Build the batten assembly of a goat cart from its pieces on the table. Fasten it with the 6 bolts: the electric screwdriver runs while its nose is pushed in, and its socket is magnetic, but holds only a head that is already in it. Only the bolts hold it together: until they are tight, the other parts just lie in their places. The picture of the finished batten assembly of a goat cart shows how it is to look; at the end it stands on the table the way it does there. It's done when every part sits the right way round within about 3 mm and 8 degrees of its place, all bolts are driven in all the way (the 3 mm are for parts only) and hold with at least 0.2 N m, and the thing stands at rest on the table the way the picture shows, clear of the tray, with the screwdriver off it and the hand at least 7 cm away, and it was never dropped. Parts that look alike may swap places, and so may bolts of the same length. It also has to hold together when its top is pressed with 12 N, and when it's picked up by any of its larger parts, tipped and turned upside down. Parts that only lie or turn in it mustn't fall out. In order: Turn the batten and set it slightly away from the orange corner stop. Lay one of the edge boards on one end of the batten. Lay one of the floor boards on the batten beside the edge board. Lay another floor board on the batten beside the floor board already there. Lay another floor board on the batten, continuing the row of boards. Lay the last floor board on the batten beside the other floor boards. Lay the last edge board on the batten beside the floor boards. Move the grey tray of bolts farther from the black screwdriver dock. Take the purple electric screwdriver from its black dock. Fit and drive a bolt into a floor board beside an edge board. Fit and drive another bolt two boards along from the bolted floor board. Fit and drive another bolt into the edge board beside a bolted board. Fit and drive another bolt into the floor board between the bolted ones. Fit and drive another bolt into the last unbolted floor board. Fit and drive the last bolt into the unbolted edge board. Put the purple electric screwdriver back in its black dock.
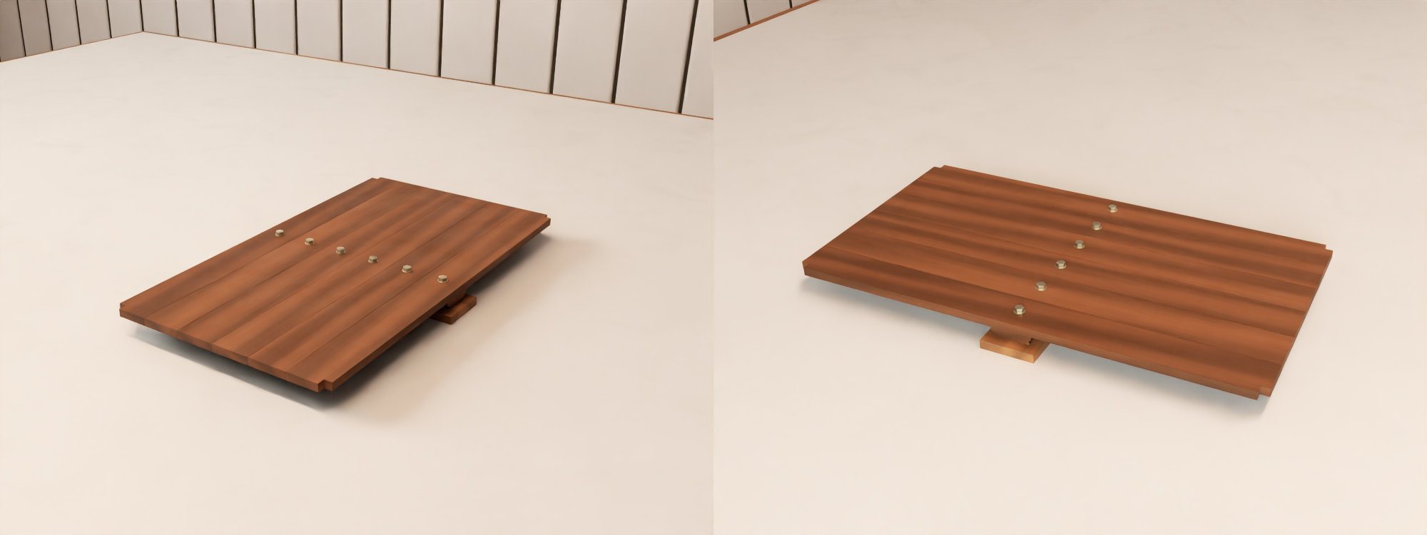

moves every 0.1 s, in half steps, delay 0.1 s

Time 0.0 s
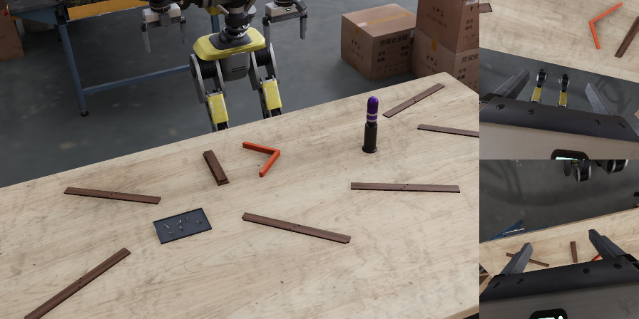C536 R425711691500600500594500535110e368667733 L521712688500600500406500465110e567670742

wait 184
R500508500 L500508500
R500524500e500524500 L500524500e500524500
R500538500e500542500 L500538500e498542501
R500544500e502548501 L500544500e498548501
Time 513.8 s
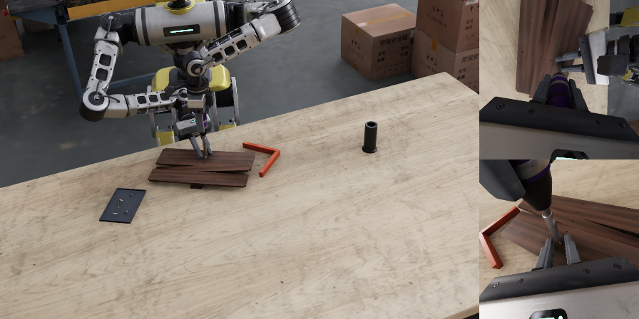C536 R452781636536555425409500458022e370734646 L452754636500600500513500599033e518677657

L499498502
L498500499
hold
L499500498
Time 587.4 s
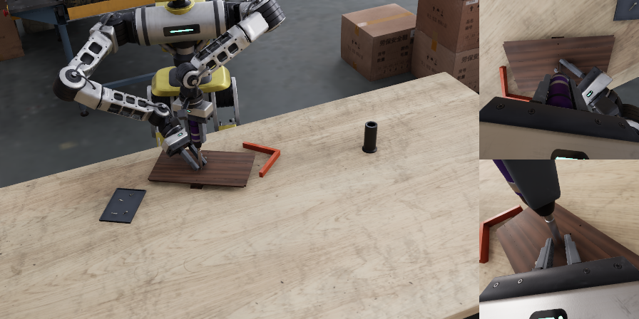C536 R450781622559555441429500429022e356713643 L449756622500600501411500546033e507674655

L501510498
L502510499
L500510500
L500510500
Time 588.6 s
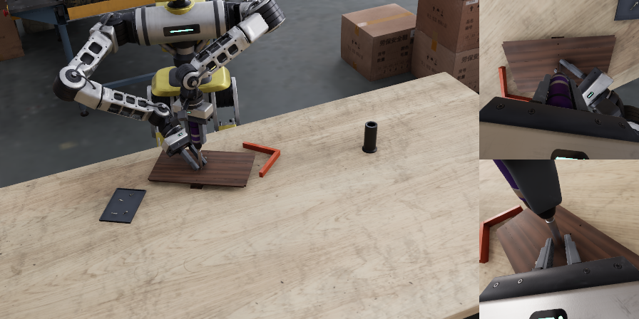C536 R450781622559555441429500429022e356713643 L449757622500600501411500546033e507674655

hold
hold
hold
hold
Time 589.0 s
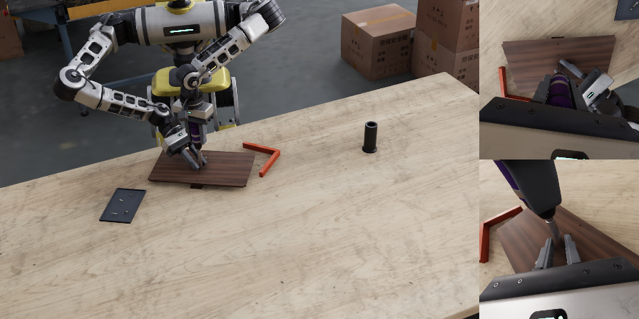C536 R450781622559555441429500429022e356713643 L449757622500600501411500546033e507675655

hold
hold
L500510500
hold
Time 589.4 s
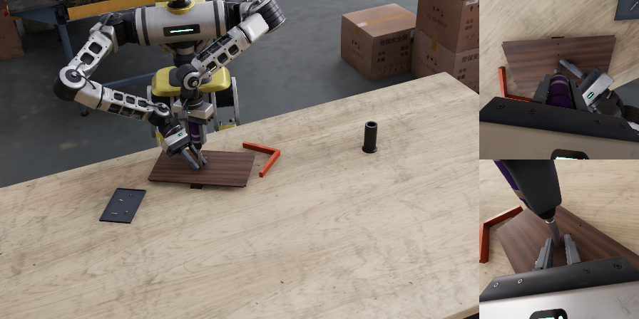C536 R450781622559555441429500429022e356713643 L449757622500600501411500546033e507675655

hold
L500510500
hold
hold
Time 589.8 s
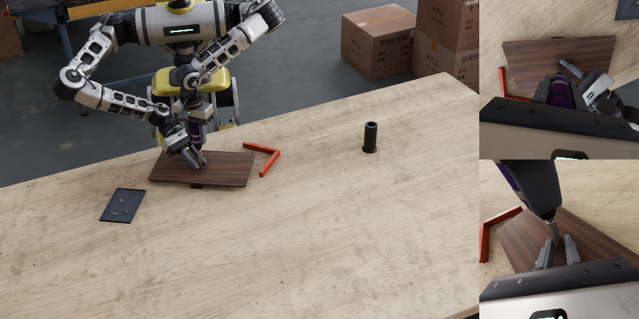C536 R450781622559555441429500429022e356713643 L449757622500600501411500546033e506675655

hold
R498504501 L502510499
hold
hold
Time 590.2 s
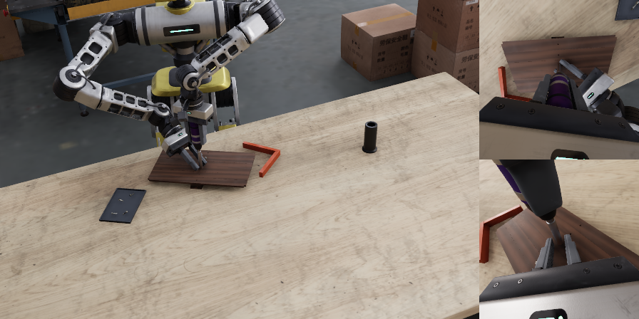C536 R449781622559555441429500429022e356713643 L449758622500600501411500546033e507675655

L500510500
hold
hold
hold
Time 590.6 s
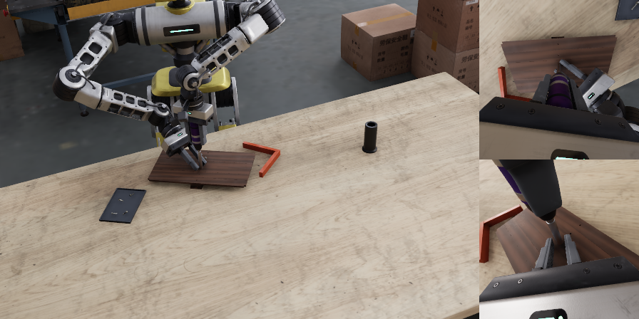C536 R449781622559555441430500429022e356713643 L449758622500600501411500546033e506675655

L502510499
hold
hold
hold
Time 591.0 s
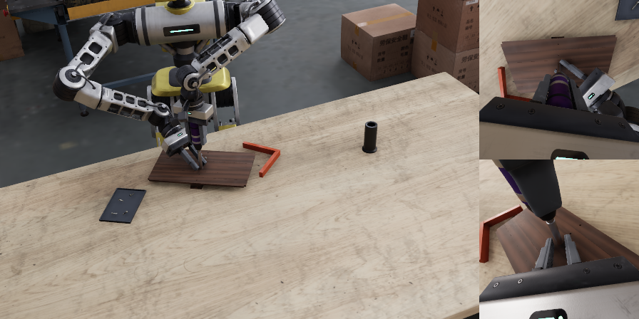C536 R449781622559555441430500429022e356713643 L449758622500600501411500546033e507675655

hold
hold
L500510500
hold
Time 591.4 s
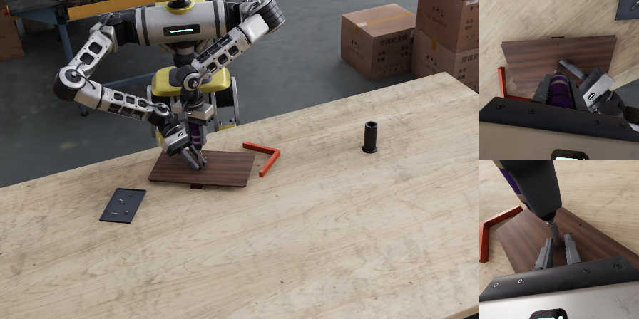C536 R449781622559555441430500429022e356713643 L449758622500600501411500546033e507675655

hold
L500510500
hold
hold
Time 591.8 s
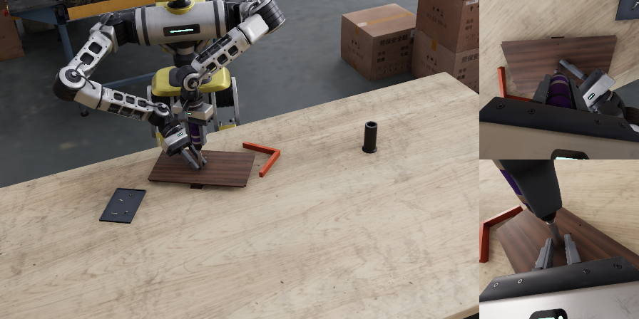C536 R449781622559555441430500429022e356713643 L449758622500600501411500546033e506675655

hold
hold
hold
hold
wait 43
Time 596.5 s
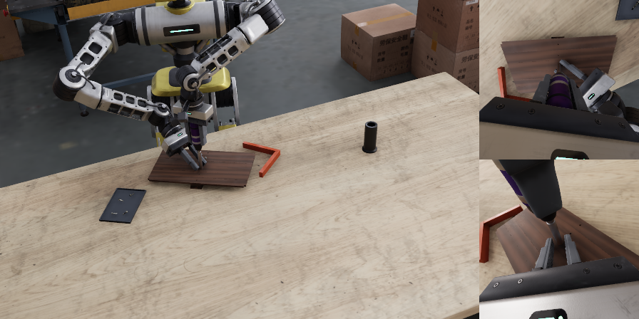C536 R449781622559555441430500429022e356713643 L449758622500600501411500546033e506675655

hold
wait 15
L500504500
L500498500
L500492500
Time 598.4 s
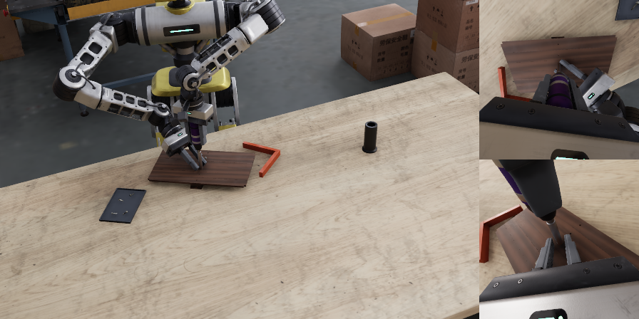C536 R449781622559555441430500429022e356713643 L449757622500600501411500546033e507675655

L500486500
L501468502e501480510
Re507494496 L501450502
R495494505 L501440502
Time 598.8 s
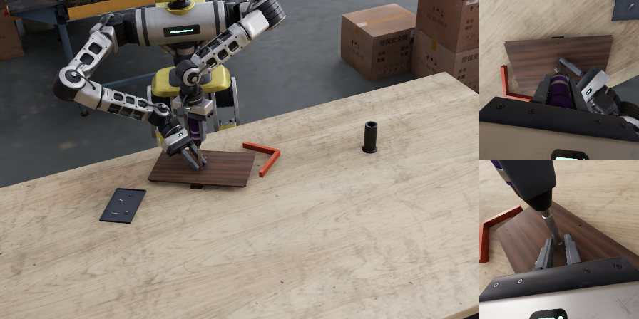C536 R449781622559555441429500429022e357713643 L449751622500600500411500546033e507671657

R490482509 L501436504
R472468518502504499500 L504448532
R453464525506512498503 L511466565e528462528
R437472498519532495500 L515482579
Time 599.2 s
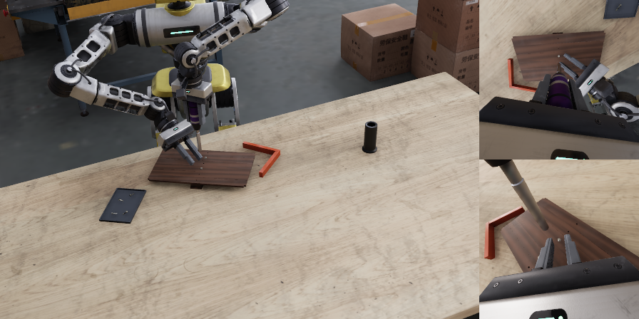C536 R443775626557557441427503432025e351708645 L450740629500600500411500546033e512665662

R428486457535556491494 L514492577
R424500431546572488500 L511498555
R423504421550578487500 L506498531e507488512
R421506422550580485500 L502498516
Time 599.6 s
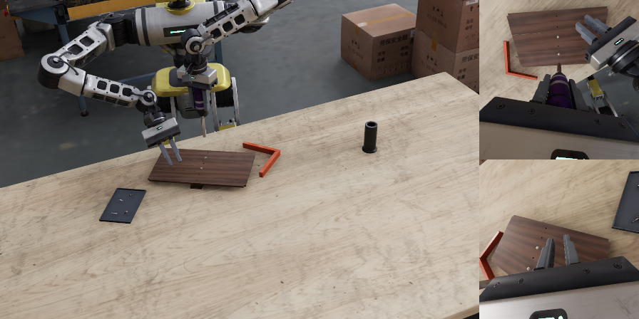C536 R427774613532573439405525480019e344703648 L453739642500600500411500546033e517660666

R418506427550582487496
R417508429550582487500 L501498502
R420508432550580487500 L501498502
R422504434550580487500 L501498502
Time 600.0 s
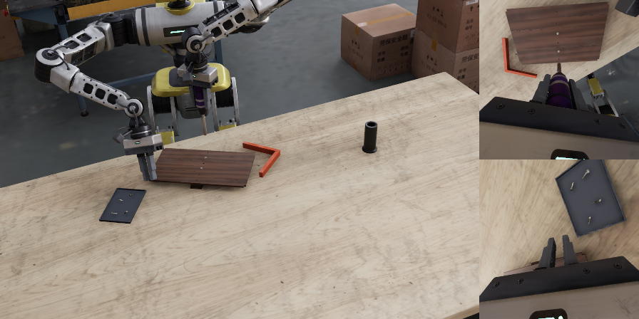C536 R408776597508591459418530549015e343700649 L453739643500600501411500546033e517660667

R427500435550580485497 L501498502
R436502440546572486507 L501500502
R446504446541564489500
R457514456533552491500
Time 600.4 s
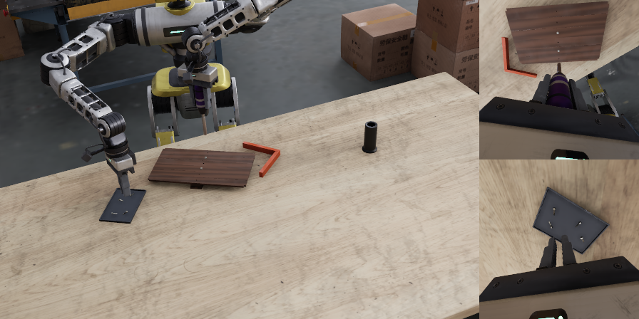C536 R394776583504599491461510591012e351703645 L453739643500600500411500546033e517660667

R468530467523538492500
R478538479514524496500
R487538491
R496528499
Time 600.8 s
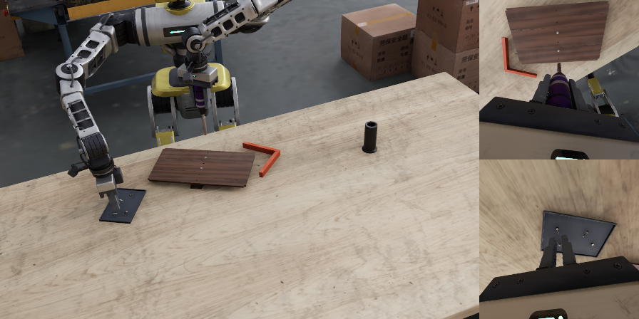C536 R389783579507600502480499598012e359710642 L453739643500600500411500546033e517660667

hold
hold
hold
hold
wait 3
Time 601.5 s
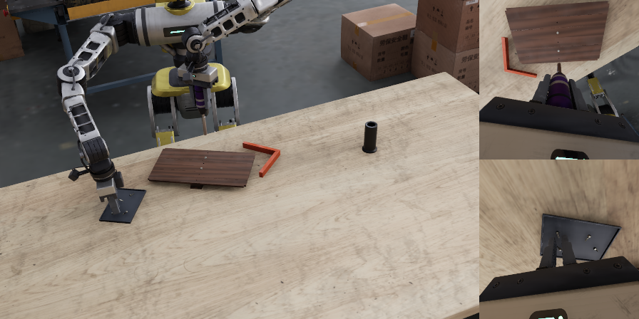C536 R389785579507600501479500598012e359711642 L453739643500600501411500546033e517660667

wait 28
R500502500
R500506500
R500508500
R500508500
R500510500e504498499
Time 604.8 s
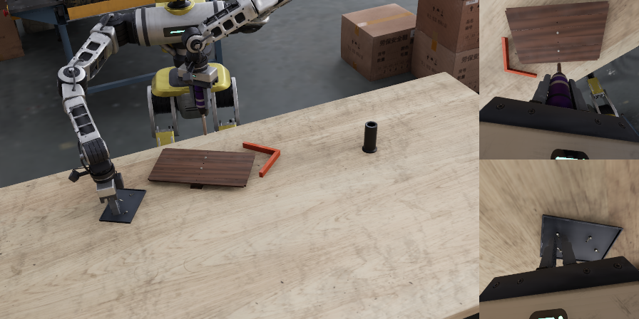C536 R389786579507600501480500598012e359712642 L453739643500600501411500546033e517660667

R500510500
R500506500
hold
R498502501500502500496
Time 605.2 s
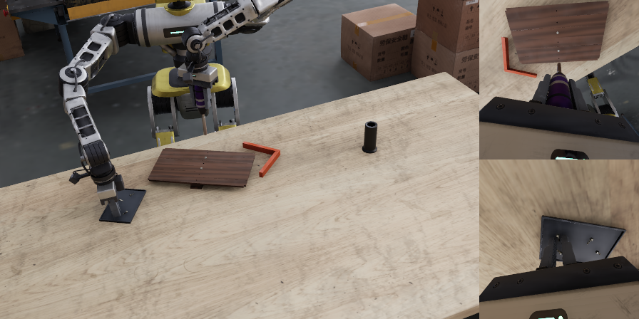C536 R389788579507600501480500598012e360712642 L453739643500600500411500546033e517660667

hold
R498502501500500500500
hold
L500498500
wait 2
R500502500500500500494
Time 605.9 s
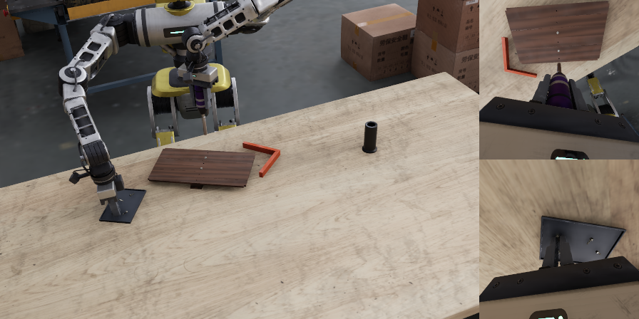C536 R389788579507600501480500598006e360712642 L453739643500600501411500546033e517660667

hold
hold
hold
hold
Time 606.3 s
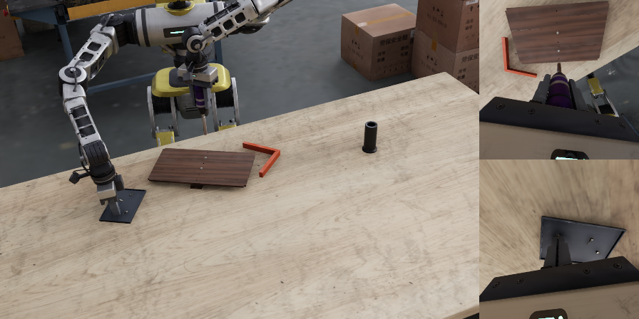C536 R389788579507600501480500598002e360712642 L453739643500600500411500546033e517660667

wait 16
R500498500
R501486498
R504468499498498501500
R508448506494494502500
R513446517488486503500
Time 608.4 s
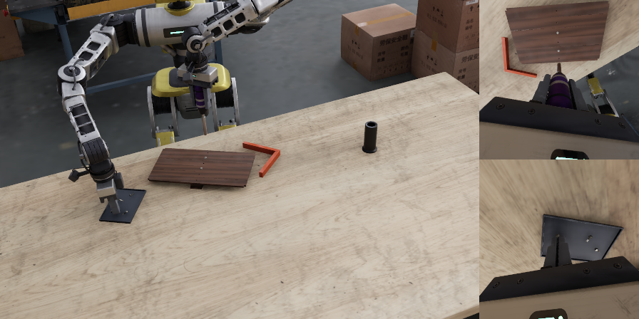C536 R389783579506600500479501598002e357708643 L453739643500600501411500546033e517660667

R521466534479476506500
R529488546472468510500
R533496553468464511500
R543498561459456511500e460472521
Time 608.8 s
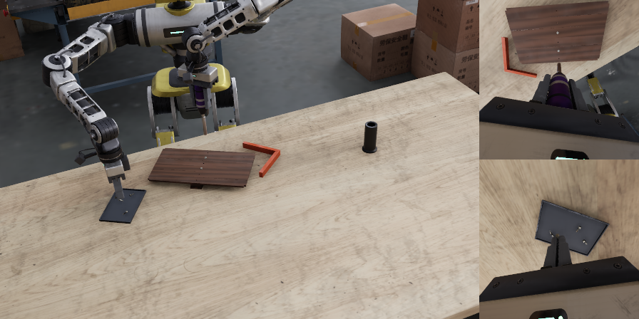C536 R394776586502598483460517590002e345701647 L453739643500600501411500546033e517660667

R554496568454448512500 Le499496498
R562498577452444515500
R564500578450442515500
R566492578446442514500
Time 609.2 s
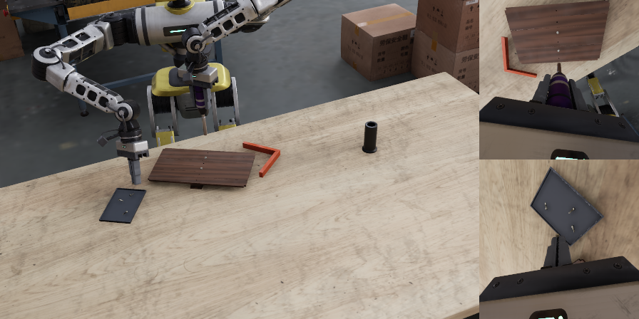C536 R406776602505587450427537557002e341700650 L453739643500600501411500546033e517660667

R565494582446442514500e518526489
R568492583446442514500 Le500500500
R572490582446442516500e530558488
R573490586446442514500e522586498 Le498494499
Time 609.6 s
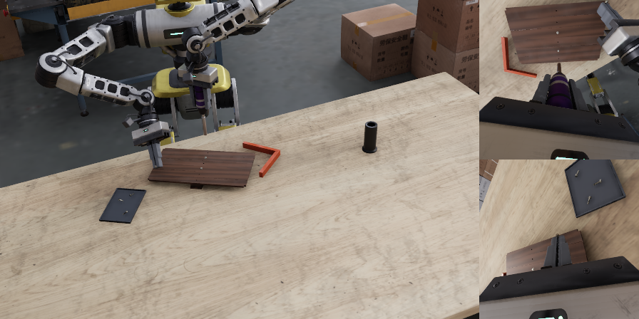C536 R421774620525562426408540503002e346708647 L453739643500600500411500546033e517659666

R570494591446440514500e513602511
R570492591446442514500e504602524
R569490589448444514500e502590532
R567496571454450512500e503570528
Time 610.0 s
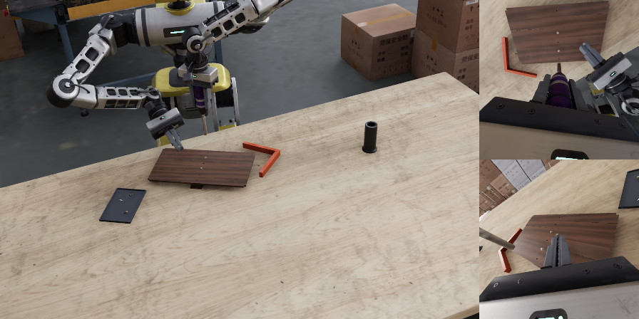C536 R437772640553536423415520451002e349729651 L453739643500600500411500546033e517660667

R562498546461460510500e507546519
R549498514477476508500
R534500489
R520502482498498501500
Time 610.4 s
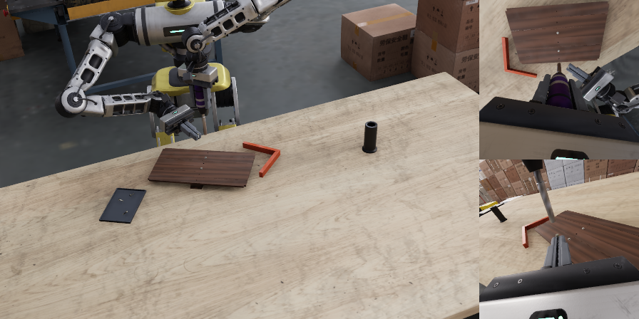C536 R449771648569523431429501430002e352735653 L453739643500600500411500546033e517660667

R511502487
R505500495
hold
hold
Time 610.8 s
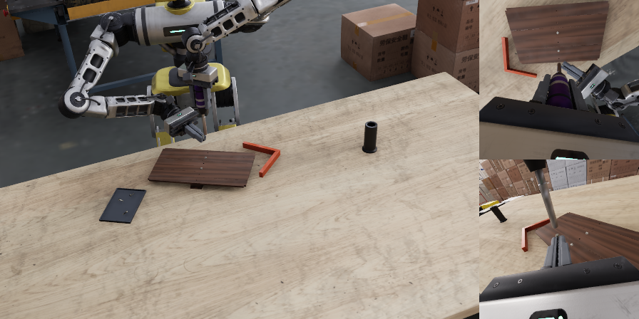C536 R451771645569523431429500429002e353735652 L453739643500600501411500546033e517660666

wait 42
R503498497
R505496497
R507494494
R509494494
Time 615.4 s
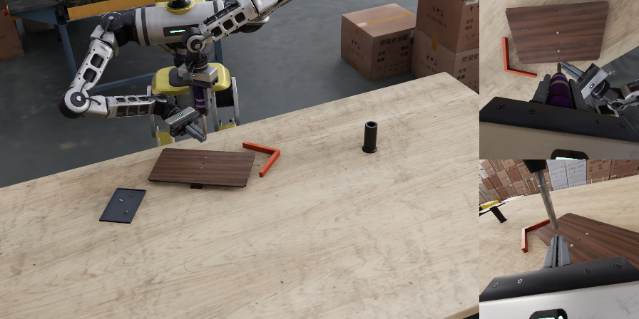C536 R452771644569523431429500429002e354734651 L453739643500600501411500546033e517660667

R507494494
R505494495
R503494497
R502494499
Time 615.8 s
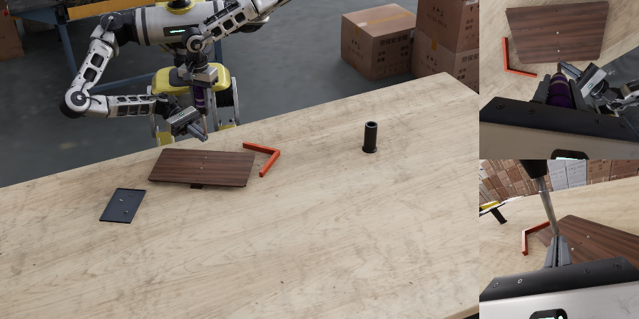C536 R453770643569523431429500429002e354734651 L453739643500600501411500546033e517660667

R500494500
R500496500
R502496499
hold
